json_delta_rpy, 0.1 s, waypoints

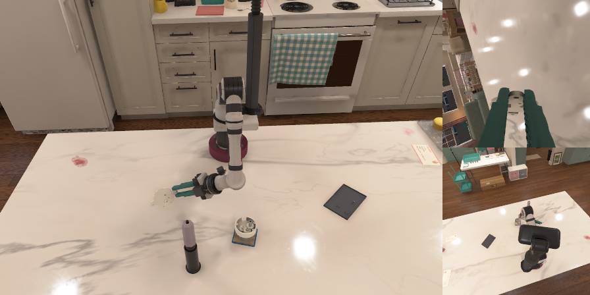R 322 -194 92, -29 -83 -48, 37 37 -85, 17. Camera 1133 -48 964, -77 1 -64, 3 100 -2

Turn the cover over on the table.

{"arm": {"position": {"x": -5.3, "y": 8.4, "z": 4.7}, "rotation": {"roll": 2.1, "pitch": 16.0, "yaw": 8.9}, "grip": 0.15}}
